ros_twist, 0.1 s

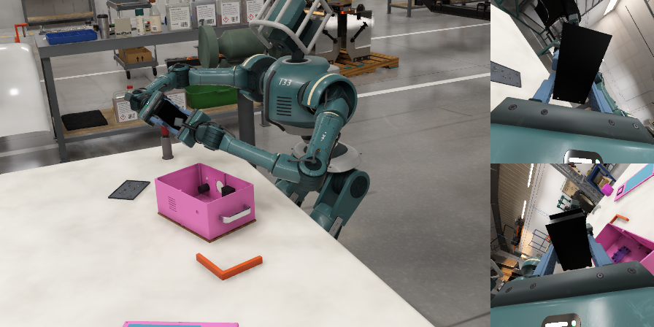R 510 -35 308, -11 99 -2, 72 6 -69, 58. L 490 -18 289, 11 -99 3, -72 -6 69, 58. Base. Camera 1170 1598 833, -46 -81 -38, -86 51 -5

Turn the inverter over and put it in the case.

right_twist: {linear: {x: 0.000, y: 0.000, z: 0.000}, angular: {x: 0.00, y: 0.00, z: 0.00}}
right_gripper: {position: 0.048}
left_twist: {linear: {x: -0.006, y: -0.002, z: -0.004}, angular: {x: 0.02, y: 0.03, z: 0.01}}
left_gripper: {position: 0.077}
cmd_vel: {linear: {x: 0.000, y: 0.000}, angular: {z: 0.00}}
